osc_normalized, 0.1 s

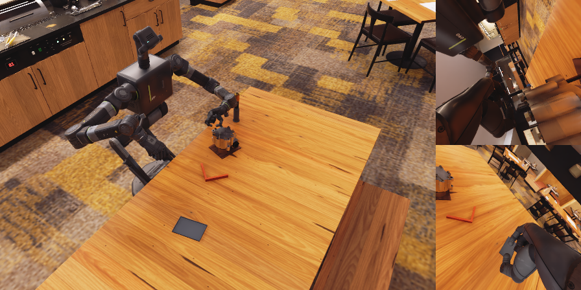R 427 -403 303, 0 0 -100, 94 34 0, 9, tips 18 30 107, 18 64 108, 7 44 74, -10 40 66, -21 39 60. L 439 47 183, 54 -81 -22, 82 57 -10, 7, tips 17 -31 106, 18 -63 108, 7 -43 74, -10 -40 66, -21 -39 60. Base. Camera 1271 -1163 1383, -41 61 -67, 84 54 -2

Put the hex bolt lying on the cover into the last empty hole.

[0.000, 0.000, 0.000, 0.000, 0.000, 0.000, 0.81, 0.000, 0.000, 0.000, 0.000, 0.000, 0.000, 0.000, 0.000, 0.000, 0.000, 0.000, 0.000, 0.000, 0.000, 0.000, 0.002, 0.008, 0.073, 0.000, 0.001, 0.007, 0.85, 0.000, 0.000, 0.000, 0.000, 0.000, 0.000, 0.000, 0.000, 0.000, 0.000, 0.000, 0.000, 0.000, 0.000, 0.000, 0.000, 0.000, 0.000]
